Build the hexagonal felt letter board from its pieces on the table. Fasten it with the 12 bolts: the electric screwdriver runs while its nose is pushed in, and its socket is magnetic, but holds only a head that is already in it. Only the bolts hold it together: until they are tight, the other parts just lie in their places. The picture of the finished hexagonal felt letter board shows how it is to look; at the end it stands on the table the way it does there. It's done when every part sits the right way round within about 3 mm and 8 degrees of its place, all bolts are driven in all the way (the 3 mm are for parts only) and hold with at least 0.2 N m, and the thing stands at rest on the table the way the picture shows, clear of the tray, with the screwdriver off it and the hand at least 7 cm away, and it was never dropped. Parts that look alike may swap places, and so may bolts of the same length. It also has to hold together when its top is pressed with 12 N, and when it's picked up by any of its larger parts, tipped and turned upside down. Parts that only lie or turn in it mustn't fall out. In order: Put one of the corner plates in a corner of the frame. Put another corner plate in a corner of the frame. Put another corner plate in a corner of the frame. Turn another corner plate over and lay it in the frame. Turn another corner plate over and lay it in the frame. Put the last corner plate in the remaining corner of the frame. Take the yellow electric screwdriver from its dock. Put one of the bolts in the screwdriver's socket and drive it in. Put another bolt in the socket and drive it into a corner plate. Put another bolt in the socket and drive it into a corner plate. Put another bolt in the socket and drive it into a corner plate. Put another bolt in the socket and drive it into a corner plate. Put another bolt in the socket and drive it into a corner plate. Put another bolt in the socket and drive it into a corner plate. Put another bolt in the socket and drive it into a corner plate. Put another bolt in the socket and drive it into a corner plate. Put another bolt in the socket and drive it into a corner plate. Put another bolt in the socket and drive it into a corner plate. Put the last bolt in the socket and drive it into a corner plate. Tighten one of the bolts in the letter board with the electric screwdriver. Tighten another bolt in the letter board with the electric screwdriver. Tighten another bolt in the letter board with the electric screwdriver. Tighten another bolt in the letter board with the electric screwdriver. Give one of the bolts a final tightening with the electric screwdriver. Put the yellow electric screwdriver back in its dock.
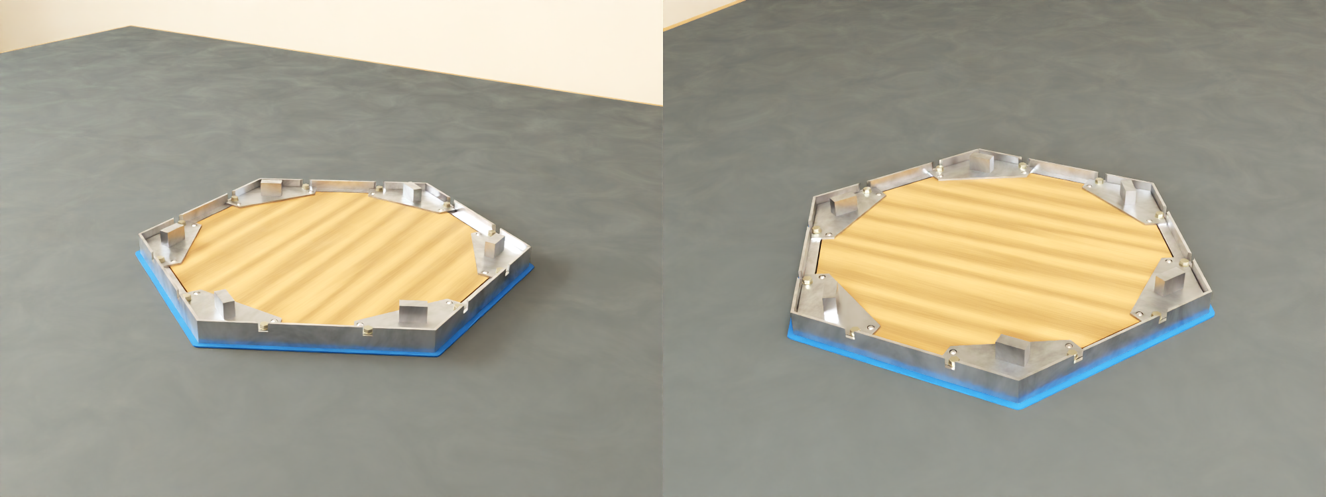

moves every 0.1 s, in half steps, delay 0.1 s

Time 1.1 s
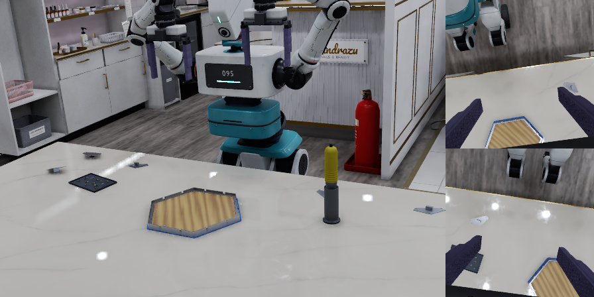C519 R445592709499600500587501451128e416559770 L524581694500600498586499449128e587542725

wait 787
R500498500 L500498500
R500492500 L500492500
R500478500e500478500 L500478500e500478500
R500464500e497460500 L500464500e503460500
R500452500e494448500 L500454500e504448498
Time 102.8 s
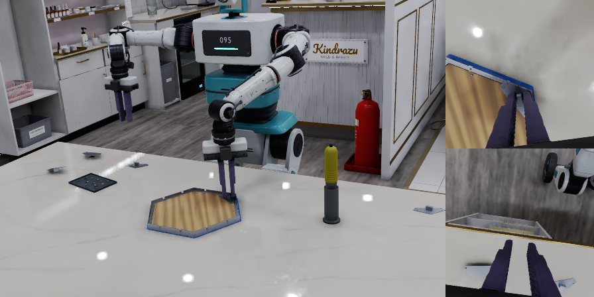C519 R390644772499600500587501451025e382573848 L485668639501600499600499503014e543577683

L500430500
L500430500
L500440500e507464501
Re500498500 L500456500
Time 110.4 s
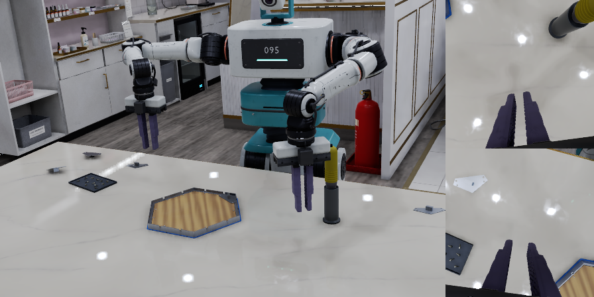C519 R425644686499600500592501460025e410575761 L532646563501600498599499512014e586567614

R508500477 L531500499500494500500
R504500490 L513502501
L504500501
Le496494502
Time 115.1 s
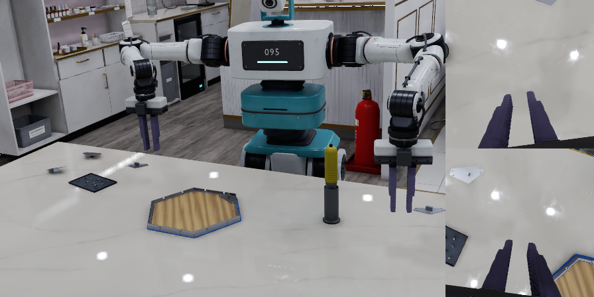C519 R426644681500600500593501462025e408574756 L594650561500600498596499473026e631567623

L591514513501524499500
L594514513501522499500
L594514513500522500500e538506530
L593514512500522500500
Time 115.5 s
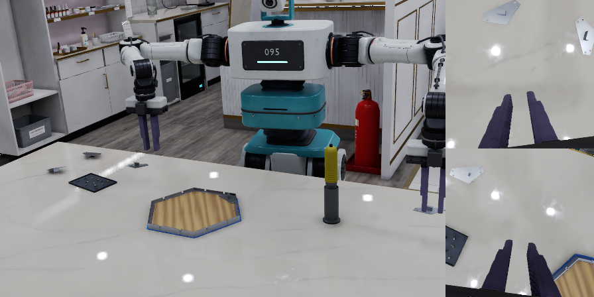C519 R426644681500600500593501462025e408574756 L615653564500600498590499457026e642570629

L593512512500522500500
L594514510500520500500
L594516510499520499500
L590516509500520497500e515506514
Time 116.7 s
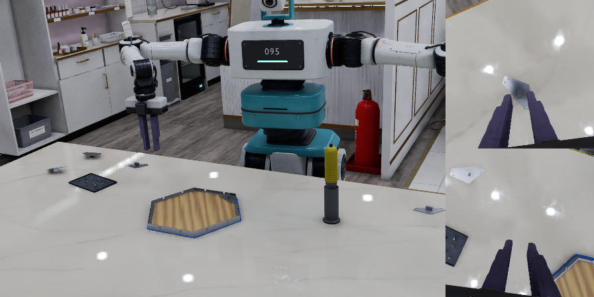C519 R426644681499600500593501462025e408573756 L658664569499600498572499431026e651576637

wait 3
L500502500500500500494
L501508499
L501516499
L501524501500498500504
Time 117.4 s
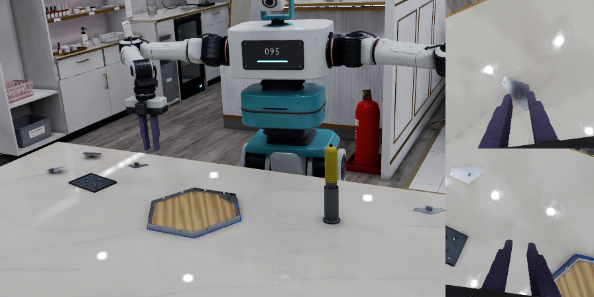C519 R426644681499600500593501462025e408573756 L658665569500600499572499431026e651576637

L501530501
L500528500
L499520499
hold
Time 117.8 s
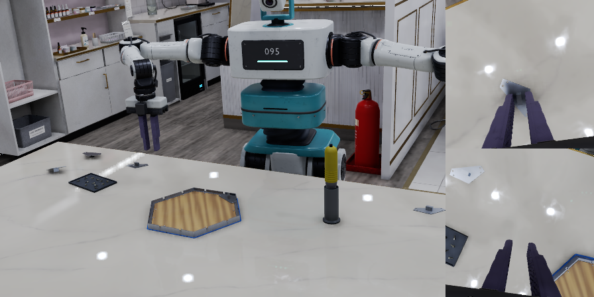C519 R426644681499600500593501462025e408573756 L658671569500600499573499431020e649579635

L500502500
L500500500500500500480
hold
hold
hold
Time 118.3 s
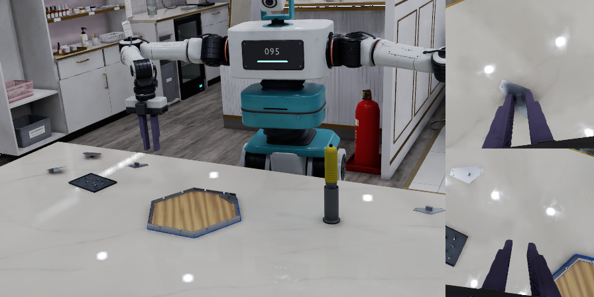C519 R426644681499600500593501462025e408573756 L658672569500600499573499431018e649579635

hold
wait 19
R499502501500502500500 L500494500
R496504507500506500500 L500486500
R491506516500516500500 L496468499
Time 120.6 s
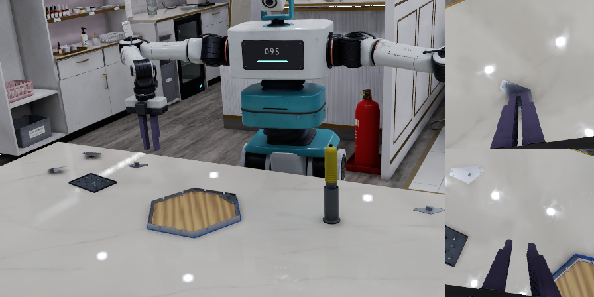C519 R426644681499600500592501462025e408573756 L658671569500600499573499431007e649579635

R486510528500526500500 L487448499
R483512533500532500500 L463446496500502500500e506472505
R483514533500536500500e514522540 L433462493501504501500
R484514532500536500500 L413480491e488484489
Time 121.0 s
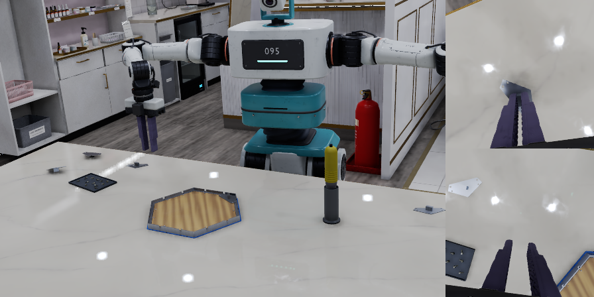C519 R423646687500600500584501446025e410575762 L655662569500600498572499431007e651575637

R484514532500536500500e516528536 L406492490501504499500
R484512529500536500500 L403494490500504500500e476486478
R483514530501536501500e515526530 L405498494500504500500
R483510528501536501500 L403492490500504503500e472486477
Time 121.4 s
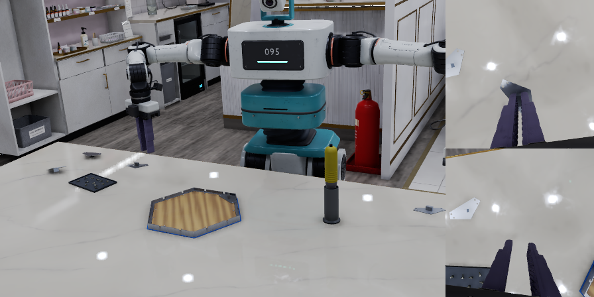C519 R419649694500600500566500425025e414580770 L635660567500600499570499429007e648573634

R486512530501536499500e518520530 L406498493501504501500
R484508526500536500500 L405496491
R486510528500536500500 L408498491500504500500e459492471
R486510528500536500500e520512526 L405492489499506501500
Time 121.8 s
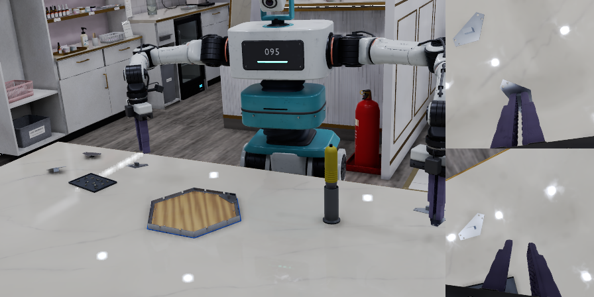C519 R415652701500600501543501410025e418584777 L614658565500600499569500427007e641572628

R486512528500536500500 L405494489
R487510529501536501500 L403494490500504500500e443496470
R487510529501536501500 L403492487500504500500
R487510529500536500500 L403494487500504500500
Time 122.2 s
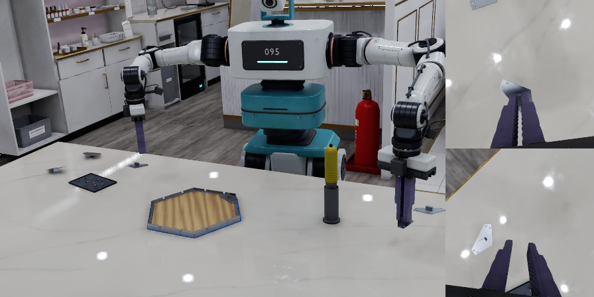C519 R412654708500600501516501401025e422587782 L593657563500600499566499425007e630570622

R486510528500536500500 L403496490499504501500
R486512528500536500500 L403498493499506501500e431498477
R486512528500536500500 L406498493
R484512529500536500500e522512520 L406496493500504500500
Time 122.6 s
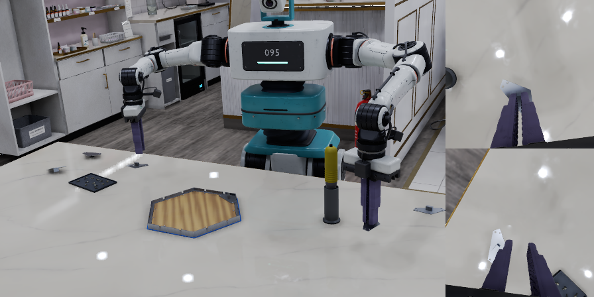C519 R410656715500600501488501401025e427589787 L572656561499600499563500423007e615570616

R484512529500536500500 L406498496500504500500
R483514530500536500500 L407500507500504500500
R483514530501536501500 L410500524499504501500
R484518529501536501500e522512515 L415502542499506501500e462490500
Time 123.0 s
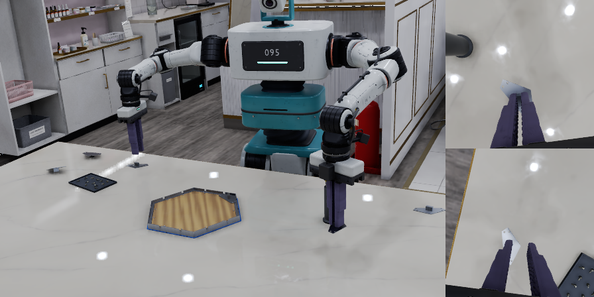C519 R406659722501600501461501408025e432591792 L551656561499600499561500421007e598573613

R486522528500534500500 L419500556
R488524522500528500500 L423500563500504500500
R494520516500518500500 L428504564500504500500
R496510507499510501500 L428506561500504500500
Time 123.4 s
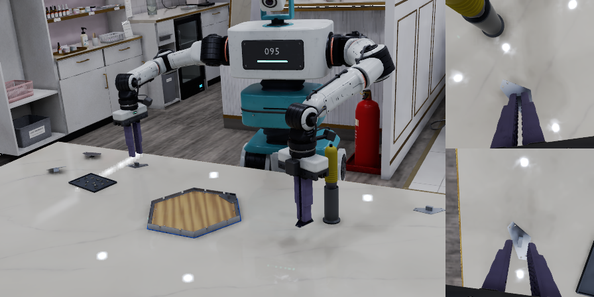C519 R404664728501600501440501420025e436593794 L534656572499600498558499419007e591570614

L428506561501504501500e458494505
L426504563501504501500
R500500500 L426502560500504500500
L425502561500504500500
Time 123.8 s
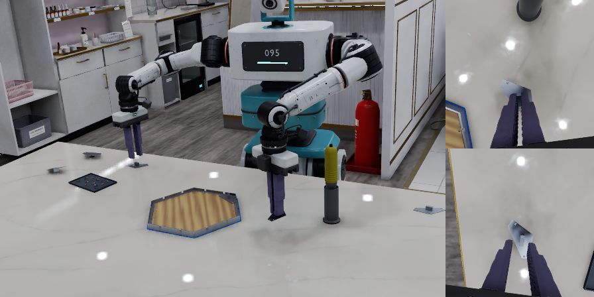C519 R403665729500600501436501423025e437594795 L518657586499600499556499417007e582570615

L428506564501504501500e447500514
Re497494497 L429506563501504501500
L428506561
L433514555500502500500
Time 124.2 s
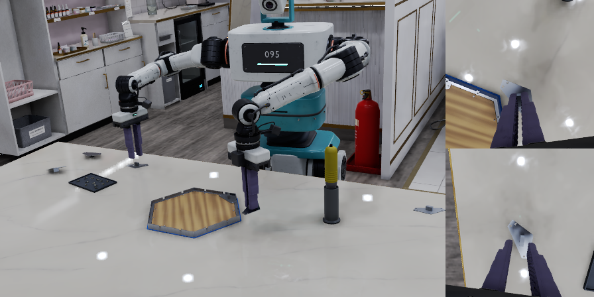C519 R403665729500600501436501423025e437594795 L502658600499600499553500415007e570569618

L444530546500504500500
L460532529
L478528512
L490518502
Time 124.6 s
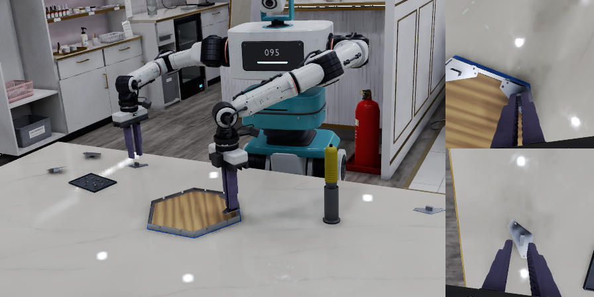C519 R403665729500600501436501423025e437593795 L490663610499600499552500414007e559574622

hold
hold
hold
L500500500
